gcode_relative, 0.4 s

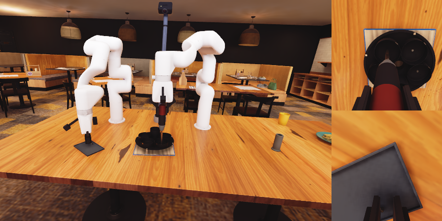R 442 -354 39, 0 0 -100, -85 -52 0, 15. L 435 54 232, -4 1 -100, 11 -99 -2, 37. Camera 1243 126 488, -95 -6 -30, -8 100 4

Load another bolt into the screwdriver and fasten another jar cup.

T2 G91 G1 X0.1 Y0.2 Z-2.6 A0.0 B0.0 C0.0 S0.0
